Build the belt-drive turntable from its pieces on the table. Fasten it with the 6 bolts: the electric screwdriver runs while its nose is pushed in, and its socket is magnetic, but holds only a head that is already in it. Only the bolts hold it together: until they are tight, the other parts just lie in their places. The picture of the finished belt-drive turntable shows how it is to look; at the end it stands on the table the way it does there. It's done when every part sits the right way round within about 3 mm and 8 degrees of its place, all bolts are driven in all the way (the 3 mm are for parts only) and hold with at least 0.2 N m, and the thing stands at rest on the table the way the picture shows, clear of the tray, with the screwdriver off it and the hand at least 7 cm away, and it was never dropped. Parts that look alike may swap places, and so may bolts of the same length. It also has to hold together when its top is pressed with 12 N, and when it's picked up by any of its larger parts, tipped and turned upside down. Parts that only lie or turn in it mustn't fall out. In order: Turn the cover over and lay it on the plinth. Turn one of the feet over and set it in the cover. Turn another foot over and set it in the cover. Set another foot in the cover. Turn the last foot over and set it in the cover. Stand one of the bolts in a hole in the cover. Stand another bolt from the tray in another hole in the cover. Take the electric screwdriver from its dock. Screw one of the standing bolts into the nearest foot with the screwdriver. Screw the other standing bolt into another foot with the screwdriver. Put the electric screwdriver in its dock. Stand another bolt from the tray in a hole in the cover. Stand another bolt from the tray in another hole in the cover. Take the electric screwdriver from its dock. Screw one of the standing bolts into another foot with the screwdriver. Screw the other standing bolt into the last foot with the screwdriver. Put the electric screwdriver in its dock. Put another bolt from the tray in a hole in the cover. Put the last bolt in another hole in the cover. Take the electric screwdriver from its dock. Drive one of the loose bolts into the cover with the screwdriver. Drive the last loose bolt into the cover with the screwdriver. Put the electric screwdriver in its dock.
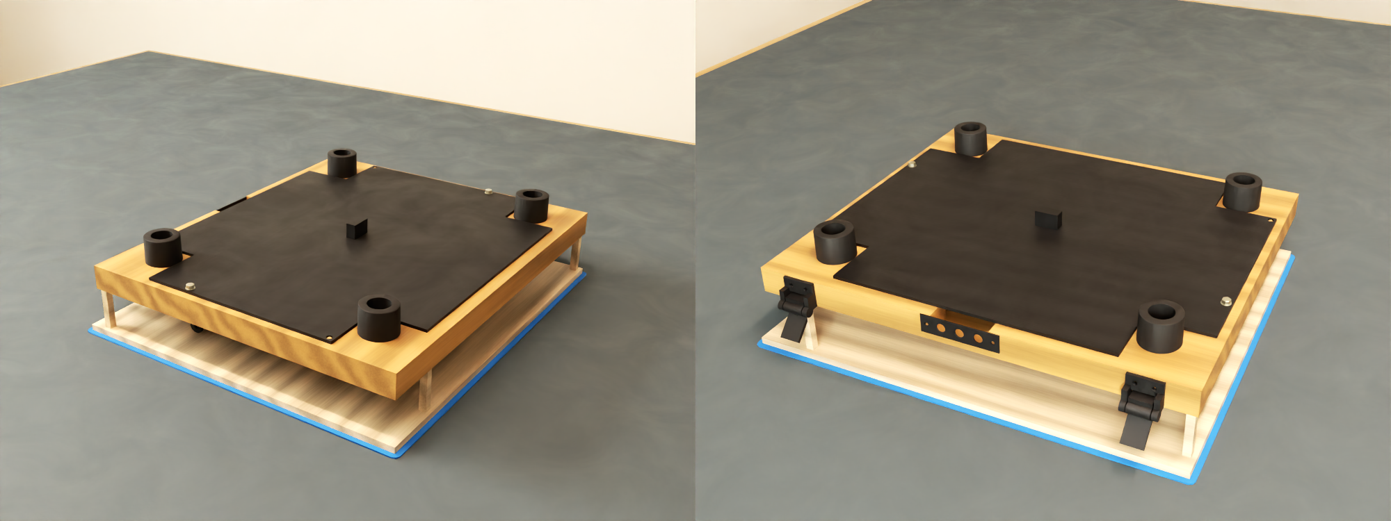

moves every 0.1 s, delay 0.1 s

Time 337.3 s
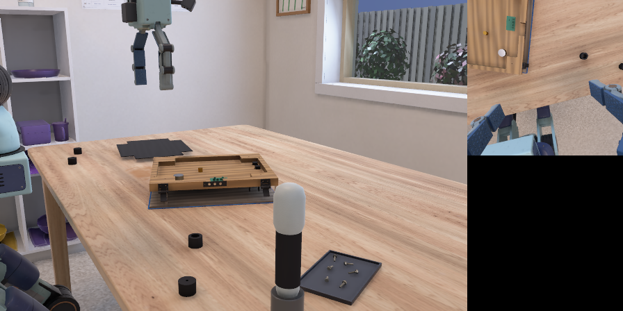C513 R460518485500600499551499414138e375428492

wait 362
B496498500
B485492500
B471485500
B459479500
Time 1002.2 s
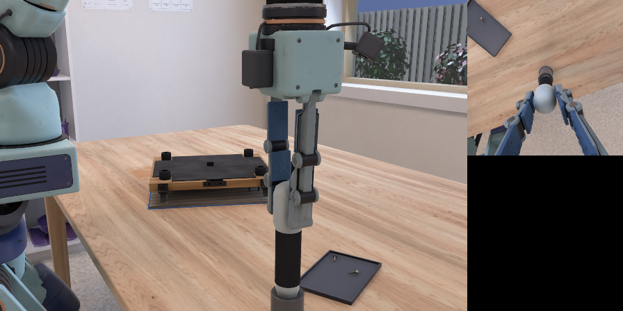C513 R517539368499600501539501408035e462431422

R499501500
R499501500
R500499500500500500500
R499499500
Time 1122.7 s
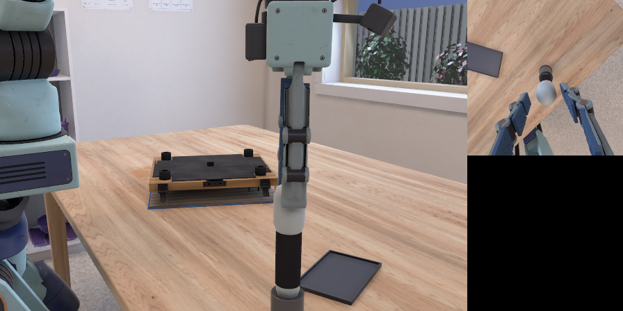C513 R518534369498600500497500400056e451426411

R499513500
R499509500
R499505500
hold
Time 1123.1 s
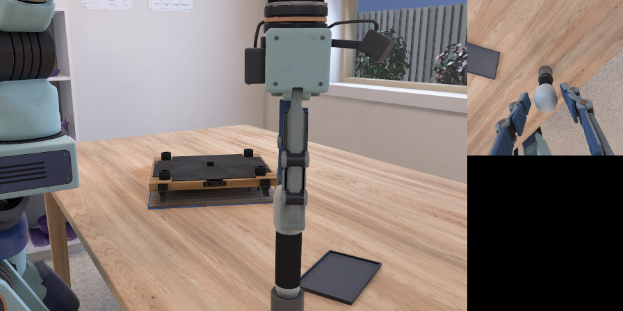C513 R517539368499600500497500400056e453428410

hold
R500500500500500500460
R500500500500500500460
R501500500500500500460
R501500500500500500460
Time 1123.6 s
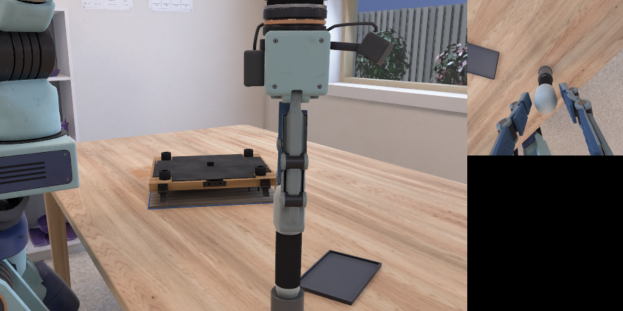C513 R517540368499600500497500400046e453428410

R500500500500500500490
R500500500500500500490
R500500500500500500490
hold
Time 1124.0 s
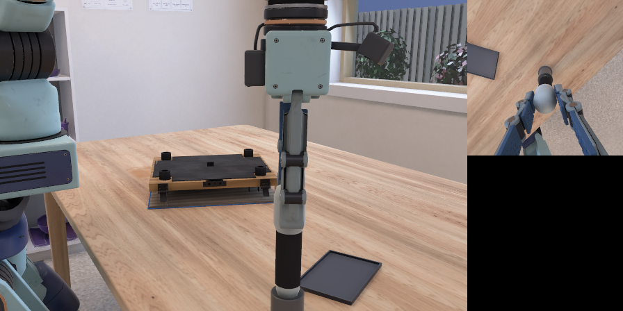C513 R517539368498600500497500400035e453428410

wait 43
R500496500
R500488500
R500478499
R500469499
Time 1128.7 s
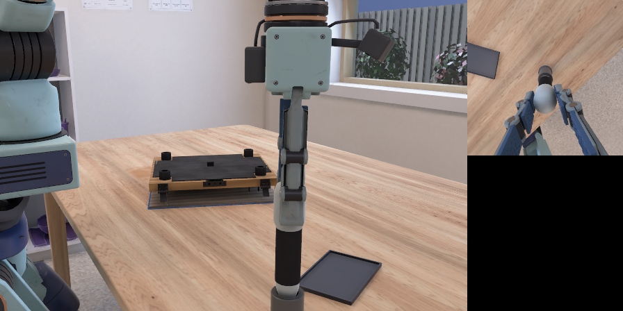C513 R517538368498600500497500400035e452427410

R499463500
R499459500
R499461500
R501466500
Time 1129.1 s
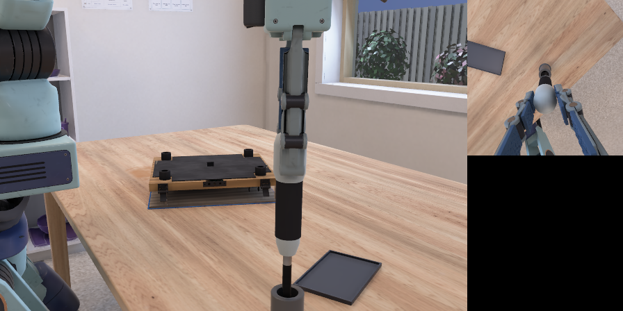C513 R517523368498600500497500400035e448424413

R501473503
R501481510
R501486518
R500489526
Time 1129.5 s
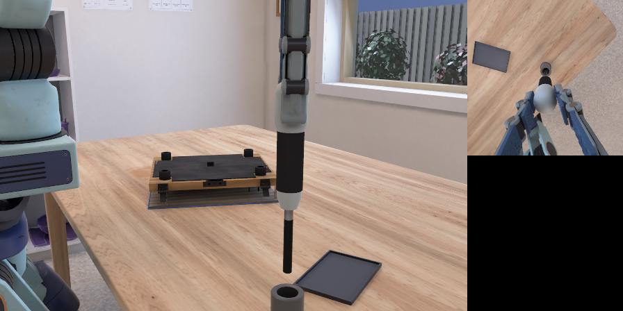C513 R517511370498600500497499400035e446421416

R501491534
R502495542
R501498549
R499499553
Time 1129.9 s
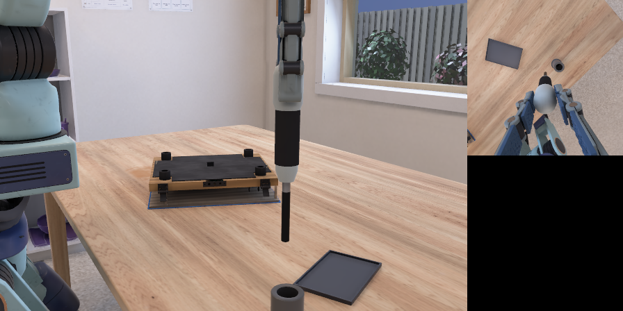C513 R518507384499600499497499400035e442418423

R499499555
R501501553
R502502553
R500501553
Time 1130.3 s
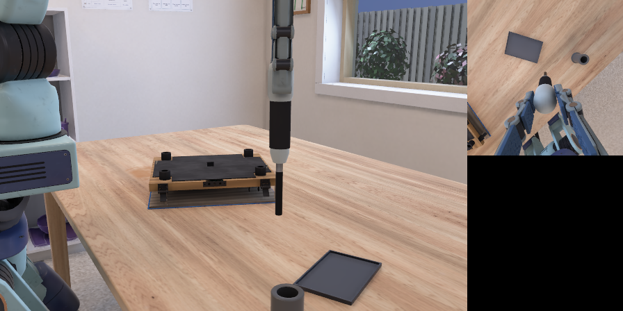C513 R518508408499600499497499400035e437414432

R496501552
R493503553
R492503553
R490501554
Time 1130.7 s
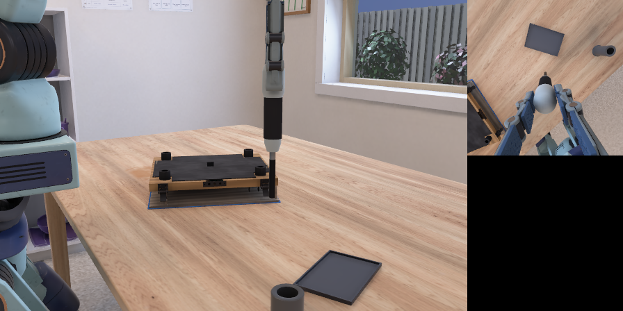C513 R517509431499600499497499400035e434412438

R489500554
R487502553
R487503552
R487503550
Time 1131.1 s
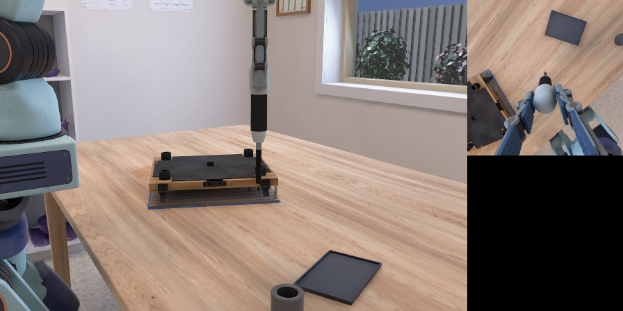C513 R512510455499600499497499400035e430411443

R486502549
R482501549e498499505
R479501549
R478503547
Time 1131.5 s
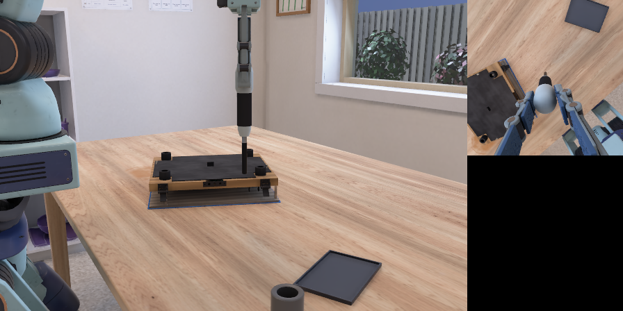C513 R506512477499600499497499400035e429411446

R476504547
R472502545
R468500543
R466500542
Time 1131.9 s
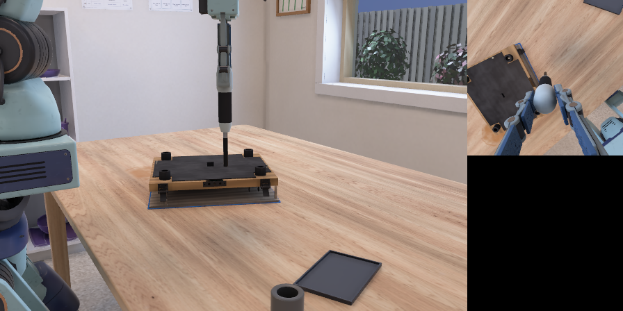C513 R495513498499600499497499400035e429411450

R465501541
R464503542
R464503541
R464502540
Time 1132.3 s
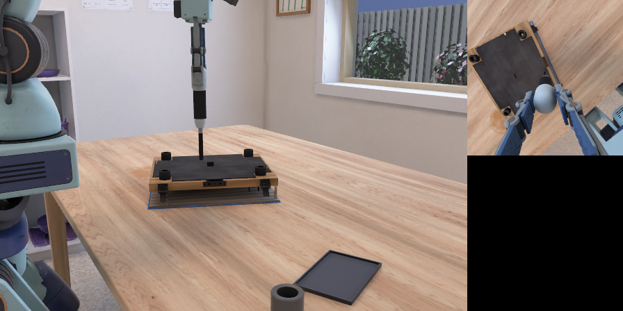C513 R480514516499600499497499400035e427411454

R464501538
R465502536
R469502534e510505513
R472501532
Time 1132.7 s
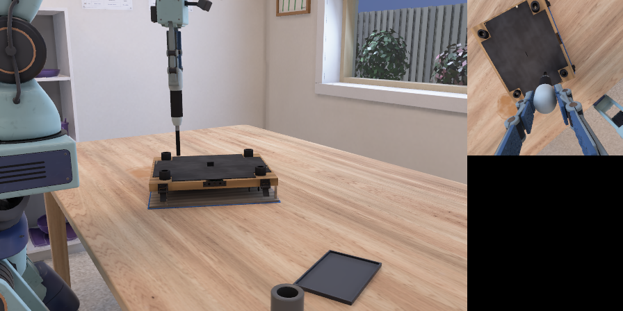C513 R464516533499600499497499400035e429412459

R476501527
R480502522
R485504516
R491505511
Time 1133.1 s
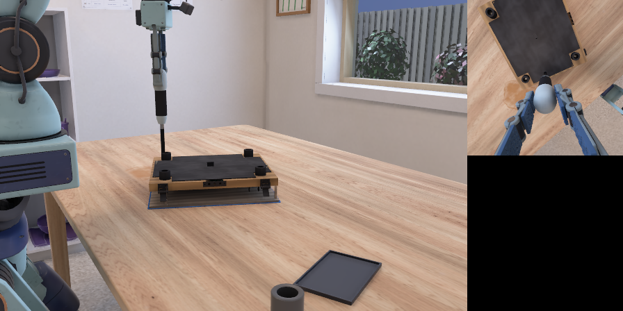C513 R453517545499600500497500400035e433415465

R494505507
hold
hold
hold
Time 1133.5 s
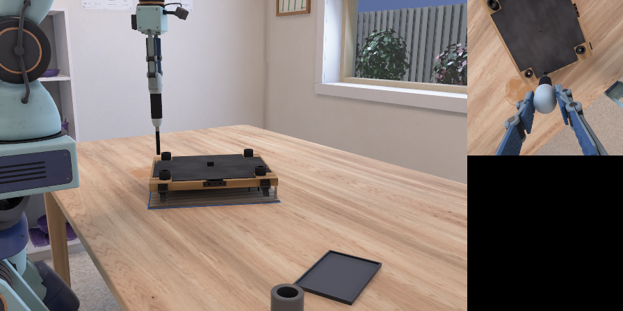C513 R450519549499600500497500400035e434416468

hold
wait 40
R499501501
R497503502
R497504501
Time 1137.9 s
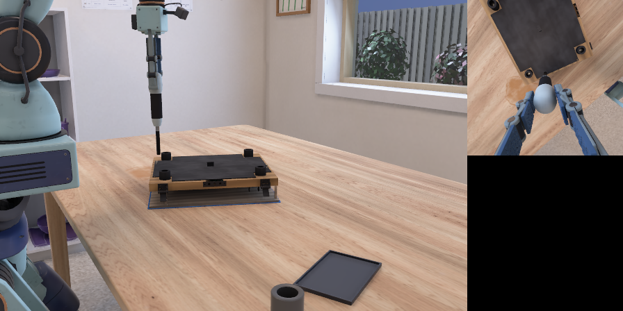C513 R450519549499600500497500400035e434416468

R497505501
R497505500
R498505500
R499503500
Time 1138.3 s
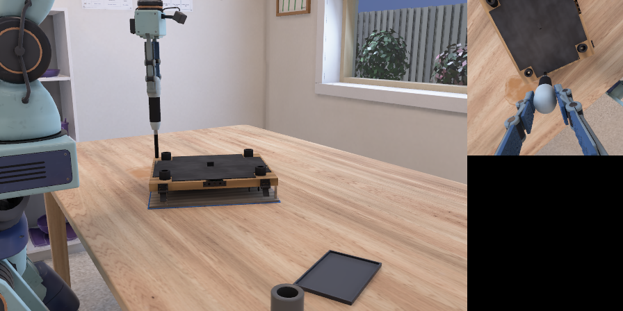C513 R449522549498600500497500400035e435416469

R500502500
R500502500
hold
R500500499
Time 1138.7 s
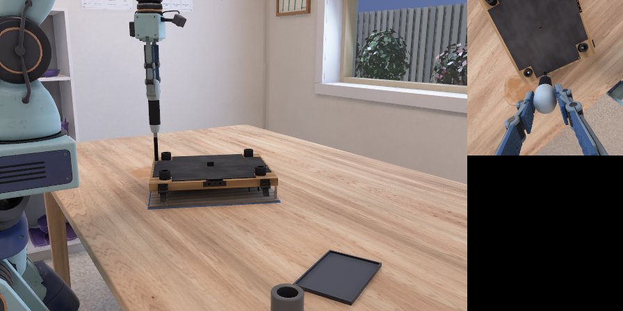C513 R448524549498600500497500400035e435417470

R501500499
R500499500
R500499500
hold
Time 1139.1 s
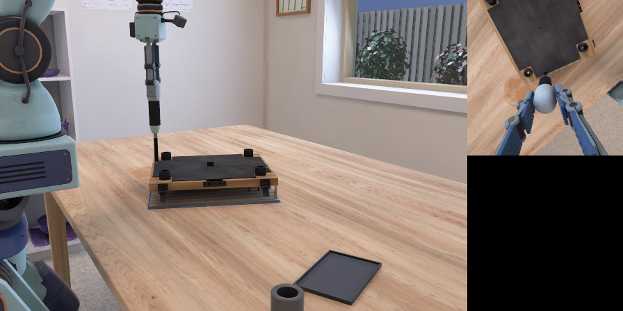C513 R449524549498600500497500400035e435417470

hold
hold
hold
hold
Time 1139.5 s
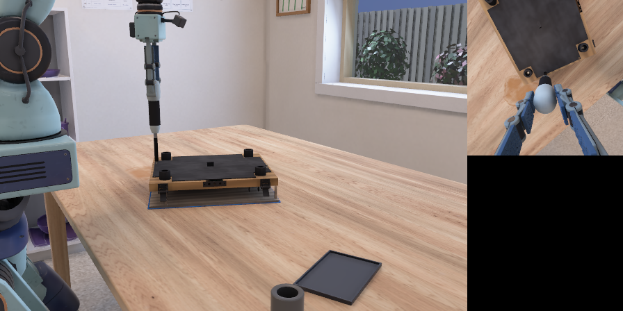C513 R449524549498600500497500400035e435417470

hold
hold
hold
hold
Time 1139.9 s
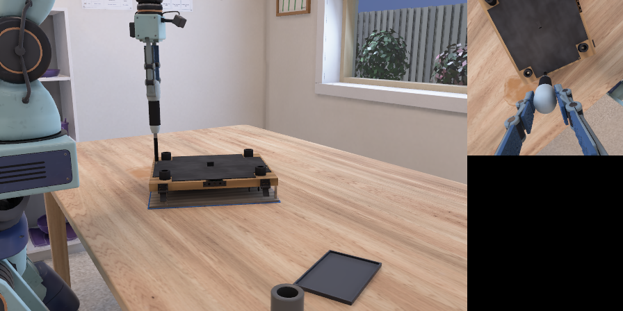C513 R449524549498600500497500400035e435417470

hold
hold
hold
hold
hold
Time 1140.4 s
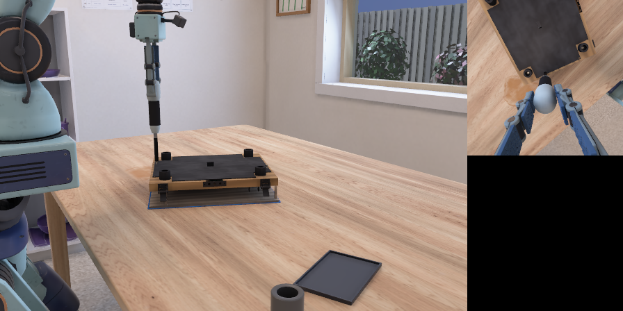C513 R449524549498600500497500400035e435417470

hold
hold
hold
hold
hold
